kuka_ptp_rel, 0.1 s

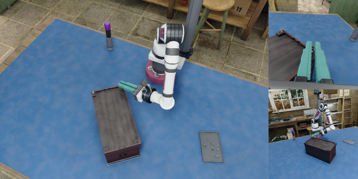R joints -22 41 119 -88 104 -50, 279 -101 180, -17 -95 -26, -98 18 0, 6. Camera 835 221 1068, -51 -24 -82, -42 91 0

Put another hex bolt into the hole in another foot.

PTP_REL {A1 0.00, A2 0.27, A3 -0.12, A4 0.05, A5 -0.12, A6 0.18}
GRIP(0.1)
